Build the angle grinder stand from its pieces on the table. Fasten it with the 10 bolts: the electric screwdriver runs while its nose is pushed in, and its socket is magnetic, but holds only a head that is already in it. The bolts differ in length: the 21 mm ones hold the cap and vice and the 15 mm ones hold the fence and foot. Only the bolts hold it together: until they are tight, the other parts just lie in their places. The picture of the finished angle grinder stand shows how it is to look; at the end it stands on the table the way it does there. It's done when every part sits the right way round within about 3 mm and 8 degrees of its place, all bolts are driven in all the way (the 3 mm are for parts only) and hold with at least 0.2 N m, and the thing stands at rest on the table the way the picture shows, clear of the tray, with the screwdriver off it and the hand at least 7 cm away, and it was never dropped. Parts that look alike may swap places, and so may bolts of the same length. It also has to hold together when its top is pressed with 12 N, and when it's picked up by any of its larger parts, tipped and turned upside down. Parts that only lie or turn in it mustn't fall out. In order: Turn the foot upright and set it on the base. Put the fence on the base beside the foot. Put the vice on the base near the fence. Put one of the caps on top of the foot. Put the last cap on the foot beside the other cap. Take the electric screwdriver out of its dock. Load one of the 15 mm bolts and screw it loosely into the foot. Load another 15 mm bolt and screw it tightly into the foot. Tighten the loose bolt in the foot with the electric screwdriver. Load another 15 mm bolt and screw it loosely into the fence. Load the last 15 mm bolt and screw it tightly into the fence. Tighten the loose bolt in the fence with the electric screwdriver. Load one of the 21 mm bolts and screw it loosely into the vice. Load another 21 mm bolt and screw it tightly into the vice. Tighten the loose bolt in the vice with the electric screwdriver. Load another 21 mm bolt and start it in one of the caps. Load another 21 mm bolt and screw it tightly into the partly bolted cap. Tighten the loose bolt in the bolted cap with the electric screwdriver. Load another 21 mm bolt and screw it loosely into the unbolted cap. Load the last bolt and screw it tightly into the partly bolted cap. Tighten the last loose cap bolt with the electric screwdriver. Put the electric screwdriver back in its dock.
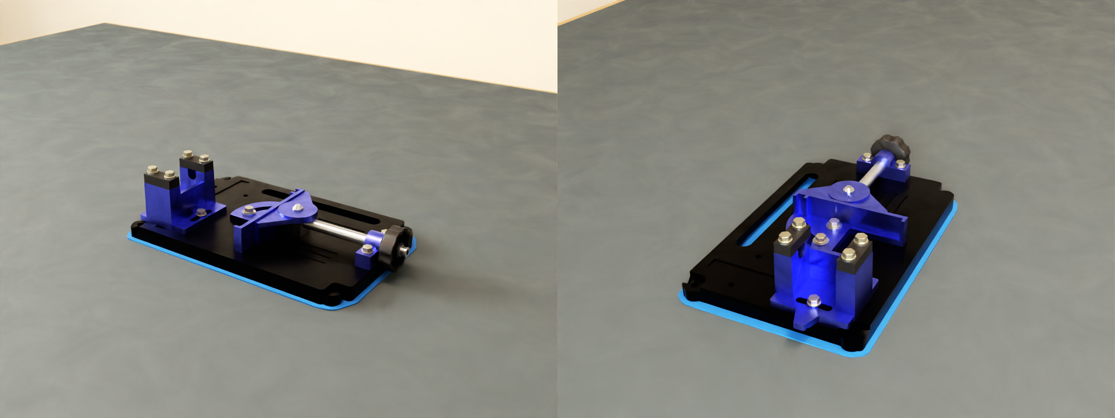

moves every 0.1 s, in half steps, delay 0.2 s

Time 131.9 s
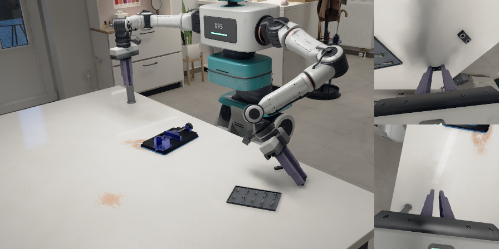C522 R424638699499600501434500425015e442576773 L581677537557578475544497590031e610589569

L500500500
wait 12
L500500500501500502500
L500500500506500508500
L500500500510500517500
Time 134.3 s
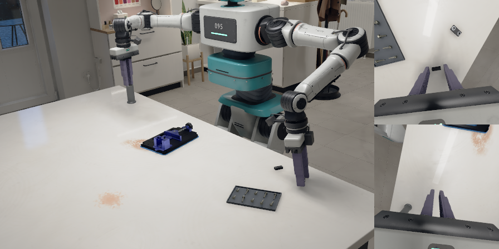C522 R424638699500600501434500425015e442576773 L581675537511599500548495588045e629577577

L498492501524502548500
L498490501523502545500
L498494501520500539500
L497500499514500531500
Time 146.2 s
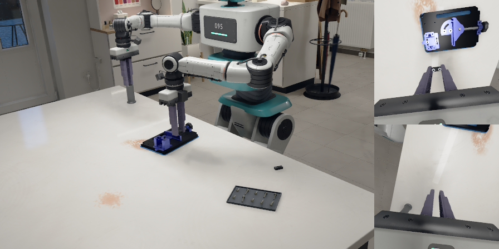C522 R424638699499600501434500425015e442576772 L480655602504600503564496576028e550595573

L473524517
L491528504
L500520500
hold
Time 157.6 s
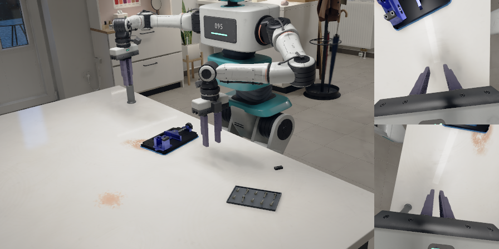C522 R424638699500600500434500425015e442576773 L515662587503600501585497553043e588593565

L594510456500516500500
L594510456499516498500
L593508459499516498504
L592508460502516499500
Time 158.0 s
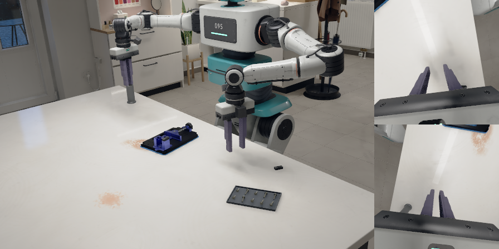C522 R424638699500600500434500425015e442576773 L536664578503600501591497542043e610586568

L589508459502514499500
L576508465499512498497
L562506471499512498500
L547504478500508500500
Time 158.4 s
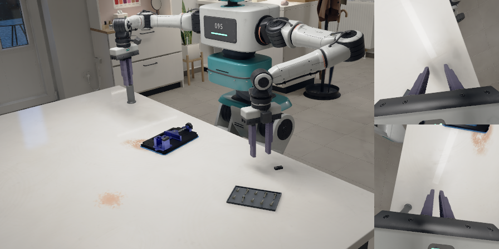C522 R424638699500600501434500425015e442576773 L557666568504600501595496531047e627577576

L535504484500504500500
L518502492
L505500497499502498500
hold
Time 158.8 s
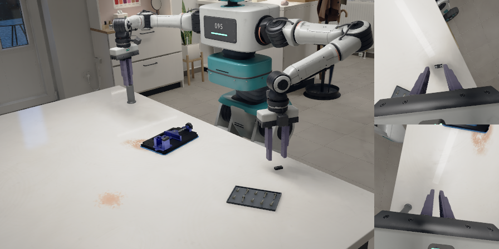C522 R424638699499600501434500425015e442576773 L568667563504600500597496525044e633572581

L500500500500500500500
L500500500
hold
hold
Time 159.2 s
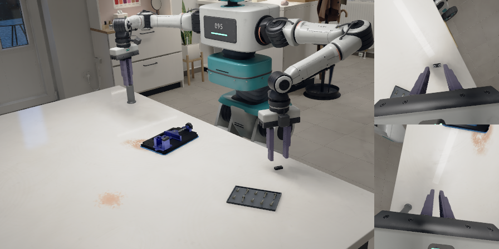C522 R424638699499600501434500425015e442576773 L569667563504600500597496524044e634572581

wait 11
L500506500
L500516500
L502528499500498500500
L502534499
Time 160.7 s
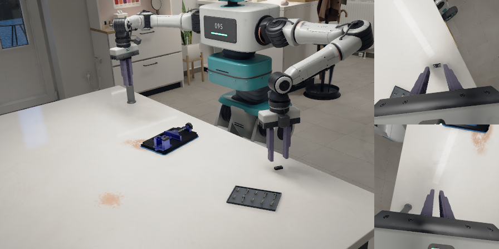C522 R424638699499600501434500425015e442576773 L569668563504600500597496524044e634572581

L500534500
L502528499
L502518499
L501508502
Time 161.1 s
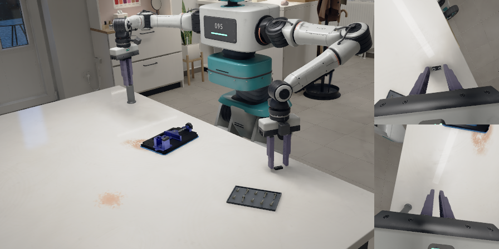C522 R424638699499600501434500425015e442576773 L569675563504600500597496525044e632574580

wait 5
L499500498500500500460
L499500498500500500460
L500500500500500500460
hold
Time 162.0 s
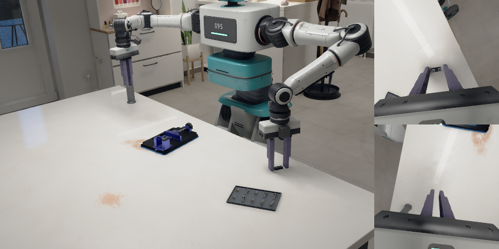C522 R424638699499600501434500425015e442576773 L569677563504600500597496525044e631574579

L500500500500500500472
hold
L500490500
L500474500
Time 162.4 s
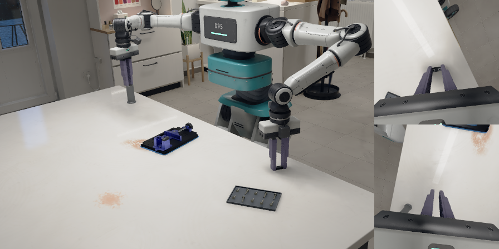C522 R424638699499600501434500425015e442576773 L569677563504600500597496525028e631574579

L495458503500498500500
L484446509
L462450518502494499500
L434470533502490499500
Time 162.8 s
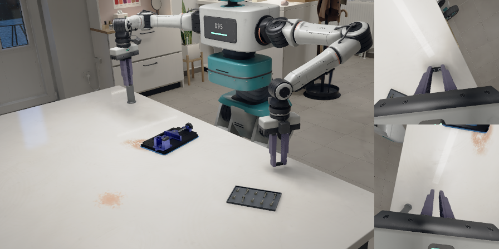C522 R424638699499600501434500425015e442576773 L569672563504600500597496525028e632573580

L414486542500486500500
L409490546500486500500
L409490546500486500500e424542460
L408490545501486502500
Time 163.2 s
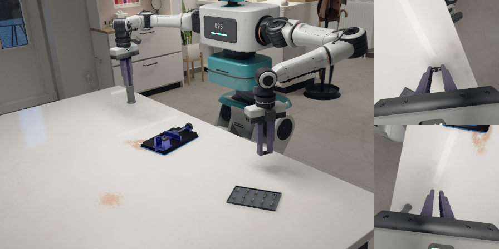C522 R424638699499600501434500425015e442576773 L555664569504600500595496532028e626578576

L408490545501486502500
L408490545501486502500e406534473
L406490544500486500500
L408488545500486500500
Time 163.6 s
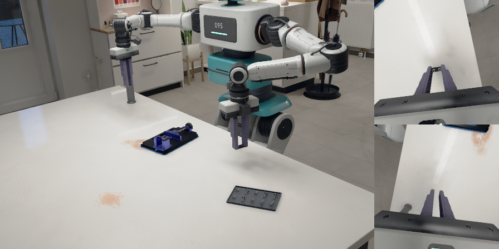C522 R424638699499600501434500425015e442576773 L535662580504600501591496542028e608587568

L411488546501486502500
L411490546501486502500
L408492545501486502500
L408492545498486501500
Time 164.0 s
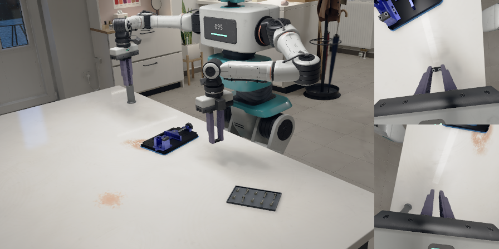C522 R424638699499600501434500425015e442577772 L515659590504600502585495552028e586593565

L410490544498486501500
L408490545501486502500
L408492545501486502500
L408490545499486503500
